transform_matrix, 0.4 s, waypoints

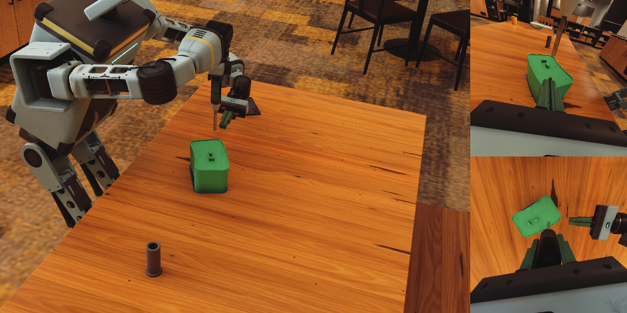R 453 55 1059, 1 1 -100, -23 97 0, 34. L 454 143 897, 1 -97 -26, -100 -1 0, 2. Base. Camera 998 -1535 1923, -24 80 -55, 95 32 6
right matrix: -0.973 -0.229 0.005 0.453 -0.229 0.973 0.006 0.055 -0.007 0.005 -1.000 1.059; gripper: 0.034
left matrix: 0.003 -1.000 0.007 0.454 -0.258 -0.008 -0.966 0.143 0.966 0.002 -0.258 0.897; gripper: 0.002
base: 0.000 0.000 0.000

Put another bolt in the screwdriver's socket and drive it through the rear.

right matrix: -0.973 -0.229 0.005 0.453 -0.229 0.973 0.007 0.055 -0.007 0.006 -1.000 1.060; gripper: 0.000
left matrix: 0.000 -1.000 0.004 0.454 -0.151 -0.004 -0.989 0.075 0.989 0.000 -0.151 0.895; gripper: 0.000
